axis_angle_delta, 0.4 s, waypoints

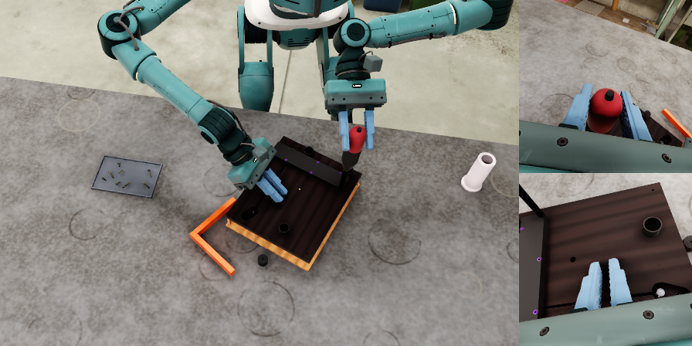R 571 -135 826, 41 58 -70, 82 -57 1, 11. L 586 8 1014, 88 -4 -46, -5 -100 -1, 34. Base. Camera 1154 -239 1830, -54 6 -84, 10 100 0

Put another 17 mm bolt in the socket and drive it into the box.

right position: -0.3 -0.4 -2.4; rotation: -0.70 0.71 0.04 2.9; gripper: 1.1
left position: 0.3 0.0 0.0; rotation: 0.55 -0.83 0.06 0.9; gripper: 1.0
base: 0.0 0.0 0.0
